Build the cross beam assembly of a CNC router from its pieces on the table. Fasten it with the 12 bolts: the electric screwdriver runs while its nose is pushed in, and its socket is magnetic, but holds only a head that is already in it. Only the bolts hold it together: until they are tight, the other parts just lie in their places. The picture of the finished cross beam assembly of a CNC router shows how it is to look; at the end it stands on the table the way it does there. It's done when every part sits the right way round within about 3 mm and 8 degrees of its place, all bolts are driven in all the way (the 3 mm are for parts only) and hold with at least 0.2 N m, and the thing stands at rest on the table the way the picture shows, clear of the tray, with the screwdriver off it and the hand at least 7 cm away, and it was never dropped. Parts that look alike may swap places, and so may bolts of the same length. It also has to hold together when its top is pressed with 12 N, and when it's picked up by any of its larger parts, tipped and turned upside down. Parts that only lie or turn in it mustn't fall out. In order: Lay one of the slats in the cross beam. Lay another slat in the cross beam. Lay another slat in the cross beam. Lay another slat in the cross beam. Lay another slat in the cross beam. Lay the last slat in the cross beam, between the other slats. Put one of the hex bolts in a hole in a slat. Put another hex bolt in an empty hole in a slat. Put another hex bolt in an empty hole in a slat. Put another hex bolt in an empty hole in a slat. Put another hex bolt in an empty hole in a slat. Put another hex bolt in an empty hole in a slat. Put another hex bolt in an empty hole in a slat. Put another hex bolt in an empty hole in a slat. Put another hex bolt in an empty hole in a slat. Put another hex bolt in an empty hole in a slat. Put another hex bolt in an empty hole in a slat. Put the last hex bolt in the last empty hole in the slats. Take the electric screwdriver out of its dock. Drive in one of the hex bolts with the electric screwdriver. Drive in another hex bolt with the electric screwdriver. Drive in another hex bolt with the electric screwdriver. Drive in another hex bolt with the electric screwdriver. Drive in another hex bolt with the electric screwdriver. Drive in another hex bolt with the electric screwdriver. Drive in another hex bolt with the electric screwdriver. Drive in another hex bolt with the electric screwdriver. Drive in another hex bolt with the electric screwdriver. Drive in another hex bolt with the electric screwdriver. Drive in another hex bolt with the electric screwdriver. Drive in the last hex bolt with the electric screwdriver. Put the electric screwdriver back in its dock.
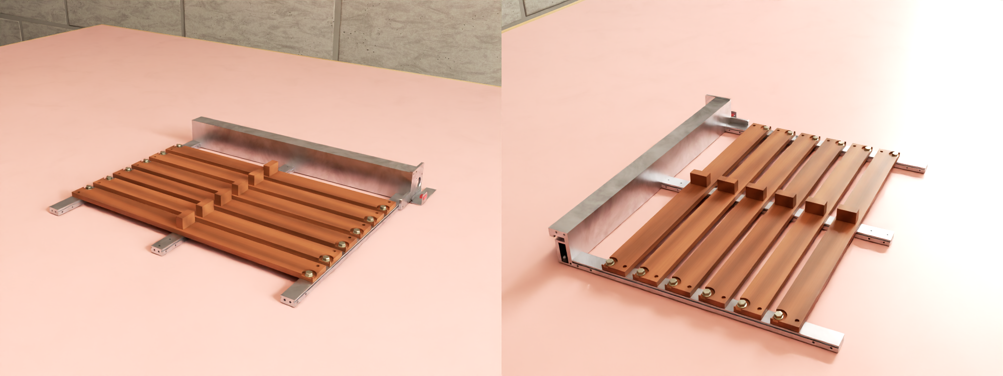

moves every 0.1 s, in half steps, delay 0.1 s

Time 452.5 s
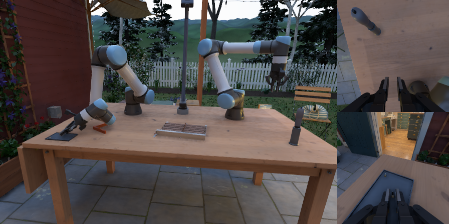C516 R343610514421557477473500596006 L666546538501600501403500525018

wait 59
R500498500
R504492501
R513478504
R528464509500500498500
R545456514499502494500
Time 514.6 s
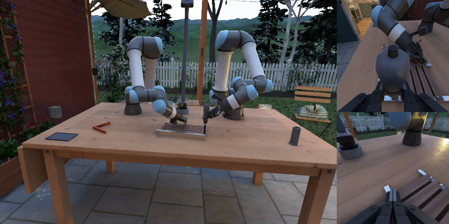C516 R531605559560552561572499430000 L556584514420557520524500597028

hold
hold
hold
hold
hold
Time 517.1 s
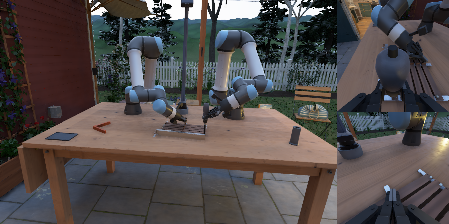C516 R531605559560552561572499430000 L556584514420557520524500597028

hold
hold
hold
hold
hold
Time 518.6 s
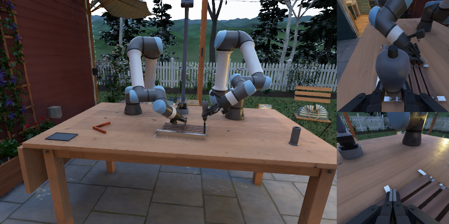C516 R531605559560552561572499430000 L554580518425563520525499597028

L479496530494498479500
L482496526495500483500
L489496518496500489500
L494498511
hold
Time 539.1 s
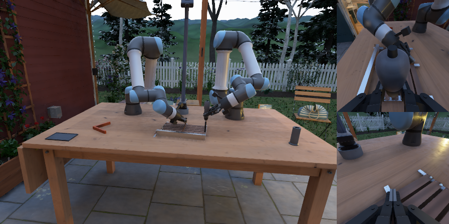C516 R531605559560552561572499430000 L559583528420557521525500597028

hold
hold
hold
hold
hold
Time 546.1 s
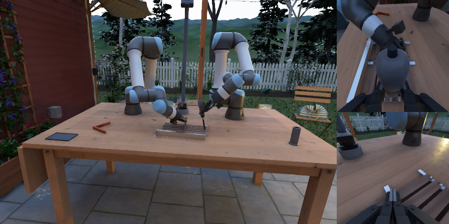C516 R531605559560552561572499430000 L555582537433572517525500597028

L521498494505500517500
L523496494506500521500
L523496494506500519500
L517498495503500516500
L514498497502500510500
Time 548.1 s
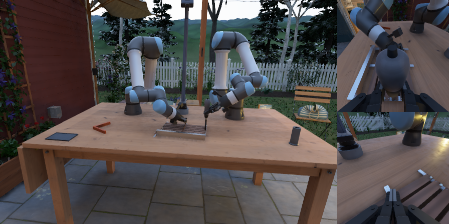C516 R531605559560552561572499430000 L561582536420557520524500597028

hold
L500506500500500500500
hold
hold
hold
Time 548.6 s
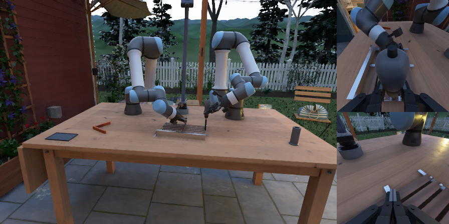C516 R531605559560552561572499430000 L561582536420557520524500597028

hold
hold
hold
L498506502
hold
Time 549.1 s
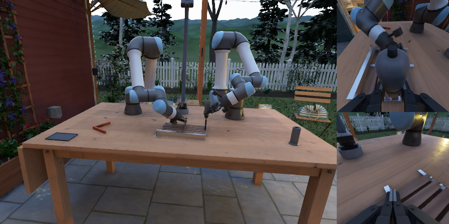C516 R531605559560552561572499430000 L561583536420557520524500597028

hold
hold
hold
hold
hold
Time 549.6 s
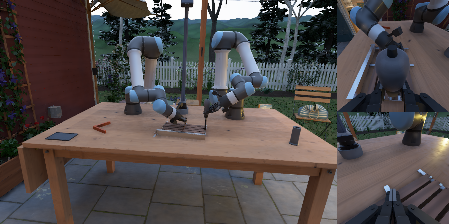C516 R531605559560552561572499430000 L561583536420557520524500597028

L500506500
hold
hold
hold
hold
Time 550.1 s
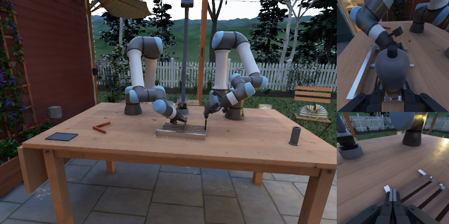C516 R531605559560552561572499430000 L561583536420557520524500597028

hold
L498506502
hold
hold
L500504500
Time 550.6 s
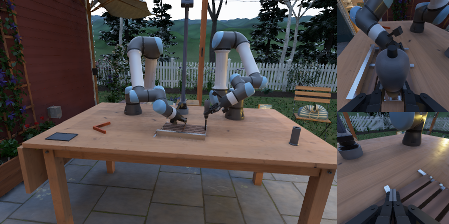C516 R531605559560552561572499430000 L561583536420557520524500597028

hold
hold
hold
L498506502
hold
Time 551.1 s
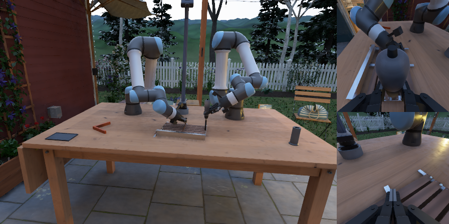C516 R531605559560552561572499430000 L561583536420557520524500597028

hold
L500504500
hold
hold
hold
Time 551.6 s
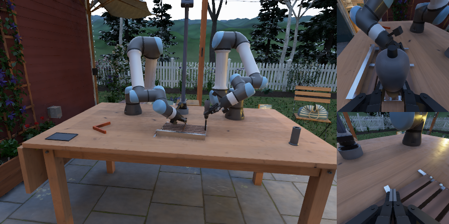C516 R531605559560552561572499430000 L561583536420557520524500597028

hold
L498506502
L498506500500502500500
L500504500
hold
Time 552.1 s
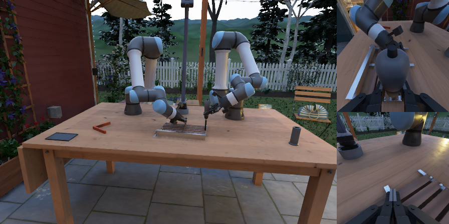C516 R531605559560552561572499430000 L561584536420557520525500597028

hold
hold
hold
hold
L498504502
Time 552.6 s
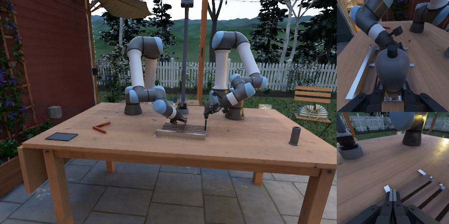C516 R531605559560552561572499430000 L561584536420557520525500597028

L498500502
L498494502
L498488502
L500484502
L499484504500500498500
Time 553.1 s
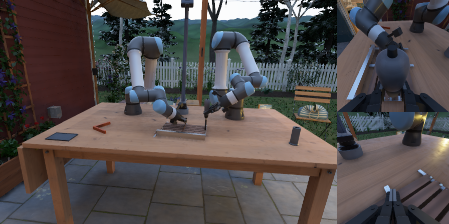C516 R531605559560552561572499430000 L561581536420557520525500597028

L495490507499500496500
L489494516498500490500
L484494525497500484500
L479494530494500479500
L480498532494500479500
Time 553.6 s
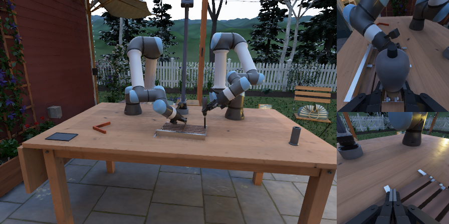C516 R531605559560552561572499430000 L558580541428566519525500597028

L484500525495500485500
L491498516496500491500
L496498509
L498498502500500498500
hold
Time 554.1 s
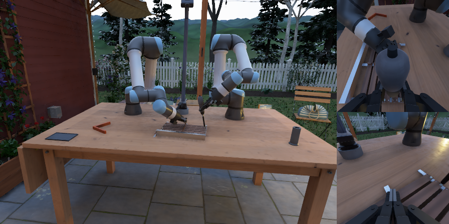C516 R531605559560552561572499430000 L555580545434573517525500597028

R498508500
hold
hold
R498506502
hold
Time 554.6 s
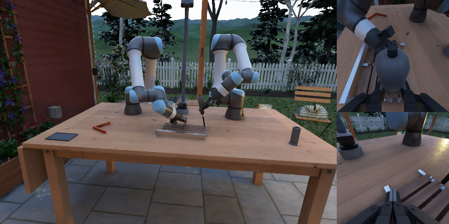C516 R531605559560552561572499430000 L555580545434573517525500597028

hold
hold
hold
hold
hold
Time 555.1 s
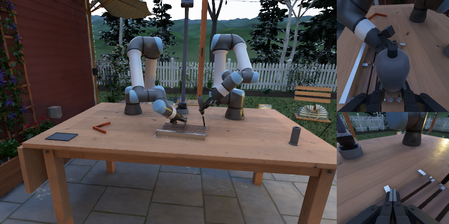C516 R531605559560552561572499430000 L555580545434573517525500597028

hold
hold
L500500500
L502504500
L504508499
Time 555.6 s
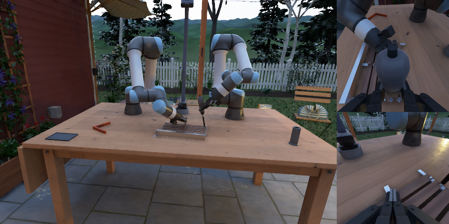C516 R531605559560552561572499430000 L555580545434573517525500597028

L504510499
L504508497
L502506498
hold
L498502502
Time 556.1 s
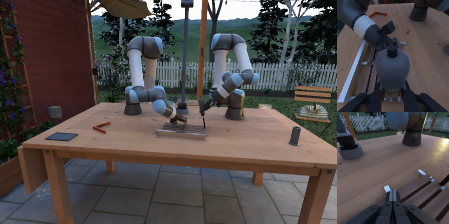C516 R531605559560552561572499430000 L556582545434573517525500597028

hold
L502500500501500504500
L509500496504500509500
L517500495505500515500
L521498494503500518500
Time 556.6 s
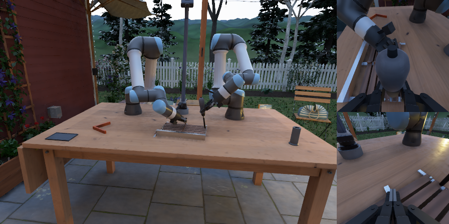C516 R531605559560552561572499430000 L558582544429569518525500597028

L523498494504500520500
L523500494505500517500
L519500494505500513500
L511500496503502507500
hold
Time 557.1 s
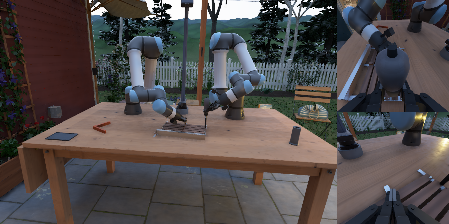C516 R531605559560552561572499430000 L563582543420557520525500597028

hold
L500498500
hold
hold
hold
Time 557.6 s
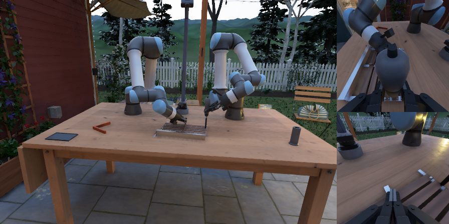C516 R531605559560552561572499430000 L563582543420557521525500597028

hold
L500500500
L500502500
hold
L500504500
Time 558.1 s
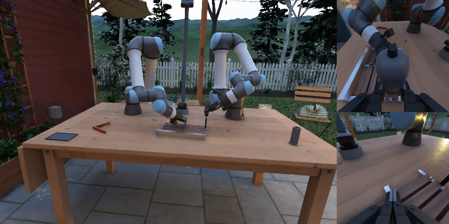C516 R531605559560552561572499430000 L563582543420557521525500597028

hold
hold
L498504500
hold
hold
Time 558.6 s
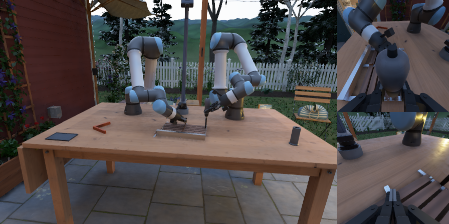C516 R531605559560552561572499430000 L563582543421557521525499597028

L500504500
hold
hold
hold
hold
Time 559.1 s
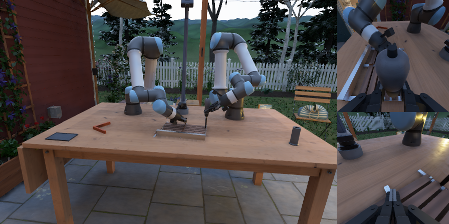C516 R531605559560552561572499430000 L563582543420557521525499597028

hold
L498504500
hold
L500504500498500502500
hold
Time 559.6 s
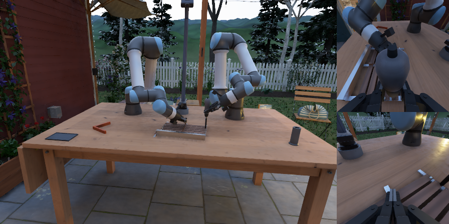C516 R531605559560552561572499430000 L563582543420557521525499597028

hold
L498504500
hold
R498508500
L498504500
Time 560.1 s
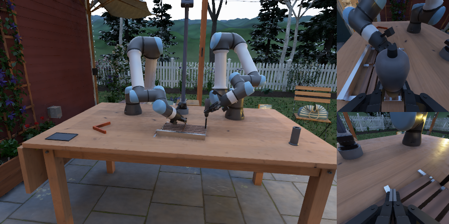C516 R531605559560552561572499430000 L563583543420557521525500597028

hold
R498506502
hold
L498504500
hold
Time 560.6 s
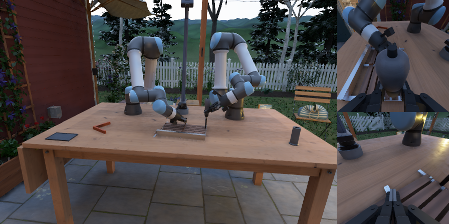C516 R531605559560552561572499430000 L563583543420557521525499597028

hold
L498504500
hold
hold
L498504500
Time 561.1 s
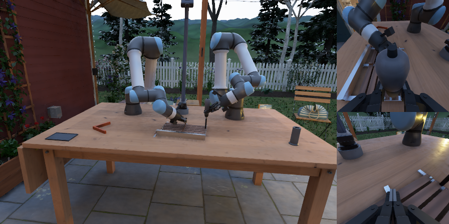C516 R531605559560552561572499430000 L563583543420557521525499597028

hold
hold
L498504500
hold
L498506500
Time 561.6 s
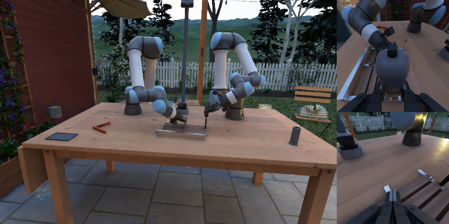C516 R531605559560552561572499430000 L563583543420557521525499597028

hold
hold
L498502500
hold
L498504500
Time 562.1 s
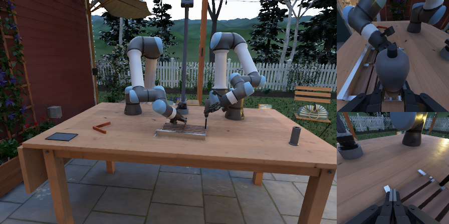C516 R531605559560552561572499430000 L563583543420557521525499597028

hold
hold
L498504500
hold
hold
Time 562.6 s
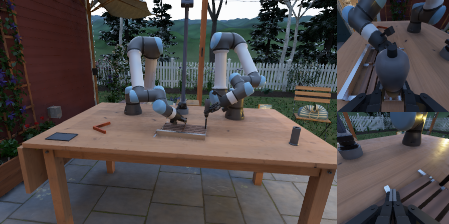C516 R531605559560552561572499430000 L563583543420557521525499597028

hold
hold
hold
hold
L498500500
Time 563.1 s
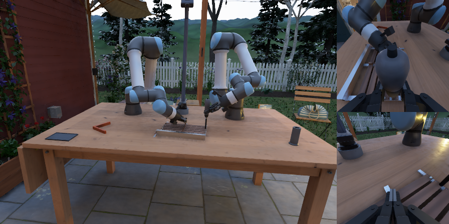C516 R531605559560552561572499430000 L563583543420557521525499597028

L498494500
R498508502 L498488500
L498484500
L496484503498500500500
R500506502 L495490507499500496500
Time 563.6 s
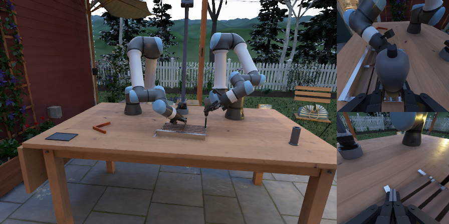C516 R531605559560552561572499430000 L563581543420557520525501597028

L491494516498500490500
L484494525497500484500
L482496532494500479500
L480498534494500479500
L485498527495498483500
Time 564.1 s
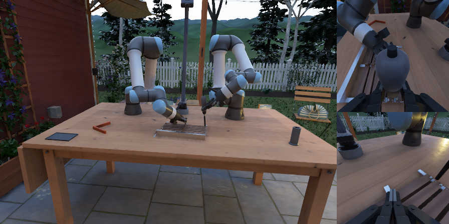C516 R531605559560552561572499430000 L558580550430569518525500597028

L491498518496500489500
R498506500 L496498509
hold
hold
hold
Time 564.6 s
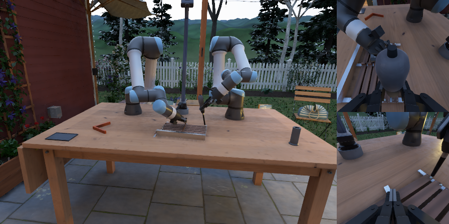C516 R531605559560552561572499430000 L557580552434573517525501597028

hold
hold
hold
hold
hold
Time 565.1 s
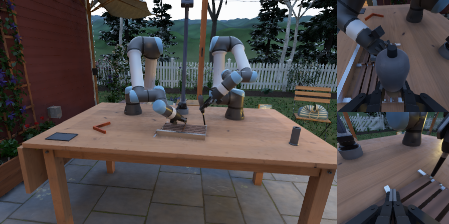C516 R531605559560552561572499430000 L557580552434573517525501597028

hold
hold
hold
hold
hold
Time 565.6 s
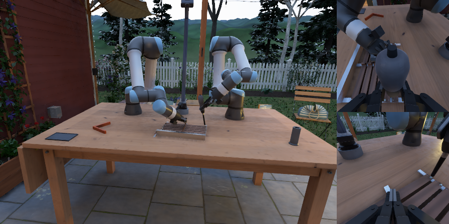C516 R531605559560552561572499430000 L557580552434573517525501597028

hold
L502500500
L504504499
L504506499
L504508499
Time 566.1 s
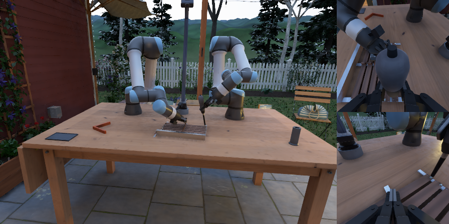C516 R531605559560552561572499430000 L558581552434573517525501597028

L504508499
L504508499
L502506502
hold
L502502500
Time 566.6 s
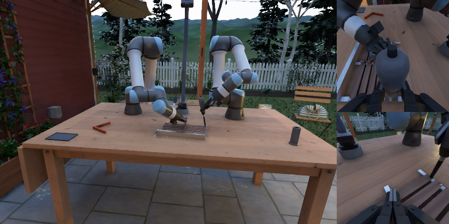C516 R531605559560552561572499430000 L558582552433573517525501597028

L504502499500500502500
L509500496501500508500
L517496493503500514500
L523496492506500519500
L525496493506500519500
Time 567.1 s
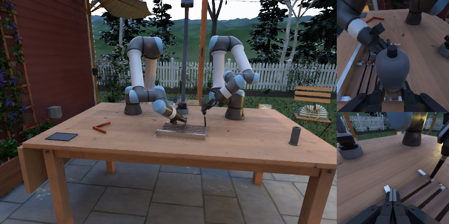C516 R531605559560552561572499430000 L562582551427565518525501597028

L521498494505500517500
L515498495505500513500
L509498496503500507500
hold
hold
